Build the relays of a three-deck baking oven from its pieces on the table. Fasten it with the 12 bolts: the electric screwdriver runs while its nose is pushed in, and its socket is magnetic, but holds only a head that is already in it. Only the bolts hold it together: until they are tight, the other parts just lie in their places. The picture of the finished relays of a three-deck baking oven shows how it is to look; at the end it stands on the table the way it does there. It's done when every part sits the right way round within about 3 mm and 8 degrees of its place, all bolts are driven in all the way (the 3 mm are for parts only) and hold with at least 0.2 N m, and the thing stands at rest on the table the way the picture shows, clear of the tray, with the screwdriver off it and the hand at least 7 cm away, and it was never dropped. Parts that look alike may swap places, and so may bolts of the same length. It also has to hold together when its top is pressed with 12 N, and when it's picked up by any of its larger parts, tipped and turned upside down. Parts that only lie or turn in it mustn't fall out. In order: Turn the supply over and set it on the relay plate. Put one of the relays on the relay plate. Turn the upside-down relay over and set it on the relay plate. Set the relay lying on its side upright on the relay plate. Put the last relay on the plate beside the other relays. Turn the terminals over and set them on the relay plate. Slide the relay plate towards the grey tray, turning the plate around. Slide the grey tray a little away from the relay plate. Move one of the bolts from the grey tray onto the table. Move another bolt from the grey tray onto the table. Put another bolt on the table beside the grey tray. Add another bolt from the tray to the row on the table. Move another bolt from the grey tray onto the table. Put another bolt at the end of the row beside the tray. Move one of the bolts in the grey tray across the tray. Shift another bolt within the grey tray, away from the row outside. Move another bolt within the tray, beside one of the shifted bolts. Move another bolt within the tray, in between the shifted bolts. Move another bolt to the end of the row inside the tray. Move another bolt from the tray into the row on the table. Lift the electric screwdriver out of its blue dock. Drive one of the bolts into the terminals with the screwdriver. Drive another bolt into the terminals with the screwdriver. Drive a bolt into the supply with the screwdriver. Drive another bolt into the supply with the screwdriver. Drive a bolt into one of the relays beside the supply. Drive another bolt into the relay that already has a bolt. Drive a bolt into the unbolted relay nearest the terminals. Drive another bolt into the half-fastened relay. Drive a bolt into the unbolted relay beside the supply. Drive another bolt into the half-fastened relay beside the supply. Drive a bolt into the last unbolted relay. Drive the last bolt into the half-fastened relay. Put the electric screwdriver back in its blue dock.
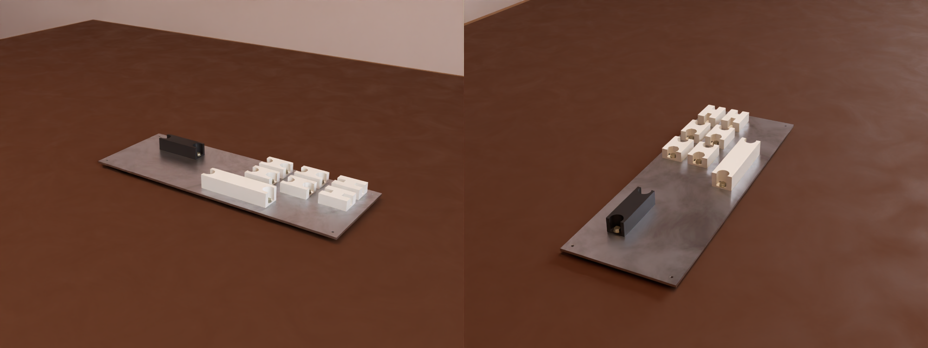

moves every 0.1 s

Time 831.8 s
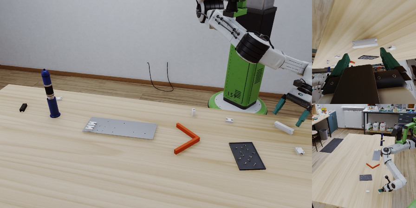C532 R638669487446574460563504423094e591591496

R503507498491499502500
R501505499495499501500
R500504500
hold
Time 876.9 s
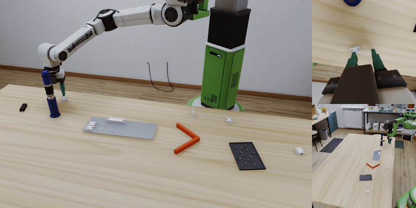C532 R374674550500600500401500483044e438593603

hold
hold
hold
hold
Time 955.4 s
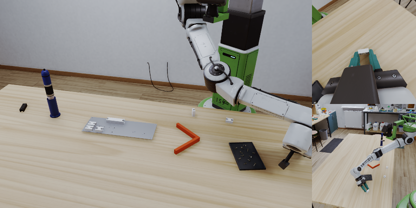C532 R638677448545571554577500436031e558614480

R495492499499500500500
R488489497497500500500e479496496
R478487495495500501500
R467486492493499501500
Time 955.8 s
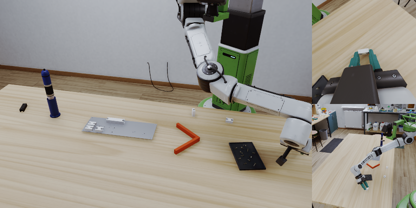C532 R633673447545573551577498436031e549613478

R456487489490499502500
R449488487489498502500e446497500
R447490488488498502500
R446492490488498503500
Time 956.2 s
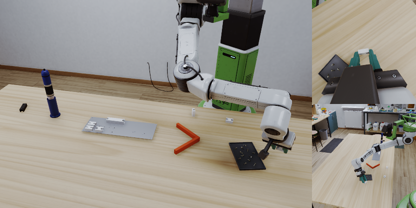C532 R613668442542582539578490438031e527613479

R446494493488498503500e451496511
R446497495489498503500
R447499495489498503500
R447500496489498504500e456499518
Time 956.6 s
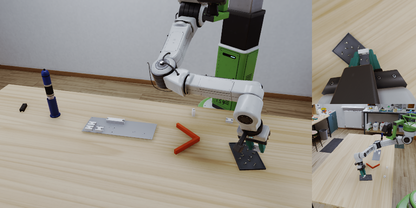C532 R590667440537589525580483443031e507612485

R446498497488498504500
R444497498488498504500
R444496500489497504500e459495526
R445497502489497504500
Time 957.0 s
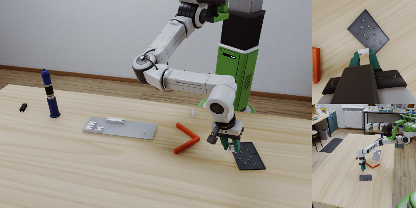C532 R567666439532594511583478449031e488611495

R446497503489498505500
R447498505489498505500
R447498506489497505500e466496535
R447498506489497505500
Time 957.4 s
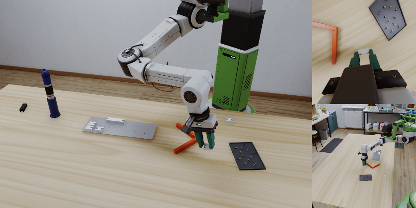C532 R544665441525597496586476456031e473610509

R446498508489498505500
R446498512489498505500
R446499515489498506500
R446500516489498506500e477496550
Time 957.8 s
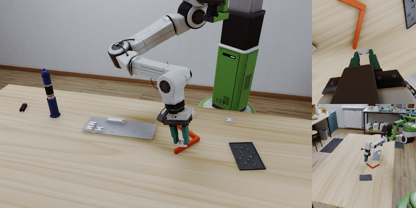C532 R521664446518596480590476463031e462610528

R446499517490498506500
R447499518490498506500
R449499519490497506500
R450498520490498507500
